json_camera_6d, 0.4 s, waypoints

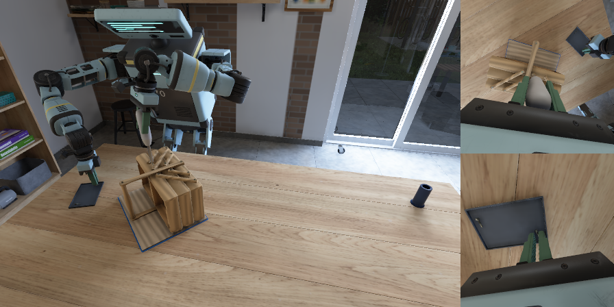R -583 118 1071, 1 84 54, -24 -52 82, 8. L -285 -84 807, -19 89 41, -60 -44 67, 33. Base. Camera 1468, 0 -84 -54
{"right": {"position": [-0.583, 0.118, 1.071], "rotation": [-0.972, 0.132, -0.194, -0.235, -0.523, 0.820], "gripper": 0.008}, "left": {"position": [-0.285, -0.084, 0.807], "rotation": [-0.772, 0.118, -0.624, -0.605, -0.436, 0.666], "gripper": 0.033}, "base": [0.000, 0.000, 0.000]}

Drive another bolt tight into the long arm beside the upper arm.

{"right": {"position": [-0.575, 0.124, 1.078], "rotation": [-0.961, 0.155, -0.230, -0.277, -0.516, 0.810], "gripper": 0.009}, "left": {"position": [-0.285, -0.085, 0.807], "rotation": [-0.772, 0.117, -0.624, -0.605, -0.436, 0.666], "gripper": 0.000}, "base": [0.000, 0.000, 0.000]}
